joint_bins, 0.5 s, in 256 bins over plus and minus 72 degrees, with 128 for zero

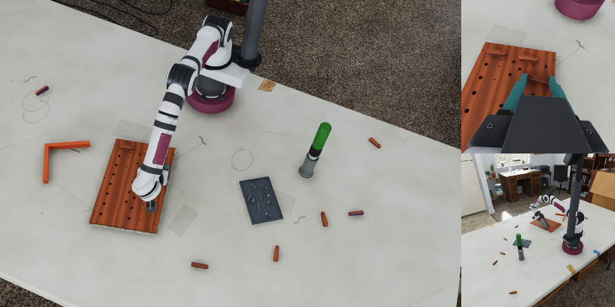R joints -4 70 60 -48 115 131, 360 -18 31, -67 -22 -71, -31 95 0, 46. Camera 1062 356 1255, -56 -13 -82, -37 92 11

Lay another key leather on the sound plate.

128 129 127 128 128 128 193
